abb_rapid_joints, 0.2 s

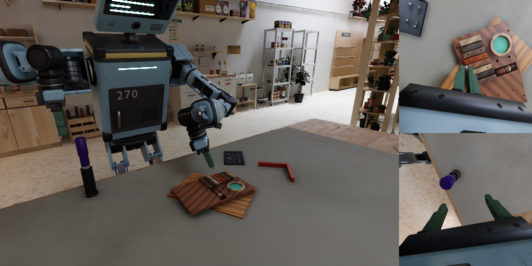R joints 118 77 -87 134 -81 96 -29, 338 -331 282, 0 0 -100, 100 -7 0, 85. L joints 75 22 -73 97 40 -106 120, 489 135 78, 20 29 -94, 82 -58 0, 6. Torso joints 458. Base. Camera 1143 -336 472, -80 51 -31, 55 83 -3
T_ROB_R: MoveAbsJ [117.8,77.2,-87.1,133.8,-81.5,96.4,-28.7], vmax, fine, tool0;
T_ROB_R: g_MoveTo 85.2;
T_ROB_L: MoveAbsJ [74.8,22.2,-73.2,97.4,40.3,-106.4,120.0], vmax, fine, tool0;
T_ROB_L: g_MoveTo 6.2;
Set_torso [458.4];
Set_base [0.0,0.0,0.0];

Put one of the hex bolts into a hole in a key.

T_ROB_R: MoveAbsJ [117.8,77.2,-87.1,133.8,-81.4,96.4,-28.7], vmax, fine, tool0;
T_ROB_L: MoveAbsJ [75.3,16.9,-77.3,92.9,34.3,-107.9,122.2], vmax, fine, tool0;
T_ROB_L: g_MoveTo 0.1;
Set_base [0.0,0.1,0.0];
